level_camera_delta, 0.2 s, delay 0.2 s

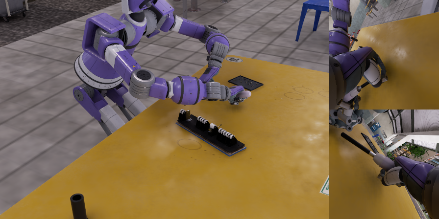R 315 890 1657, 53 84 11, 50 -41 76, 0, tips 35 64 102, 20 38 67, 6 37 67, -9 34 61. L 176 900 1768, 18 95 -24, 79 0 61, 0, tips 18 -40 106, 19 -53 107, 7 -45 63, -10 -43 55. Base. Camera 905, -2 48 88, 100 3 0

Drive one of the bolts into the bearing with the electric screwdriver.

R500499500500500500500t499502499i501509490m500509491r499509492 L500504500t501497499i501504498m500500500r500500500 B500500500
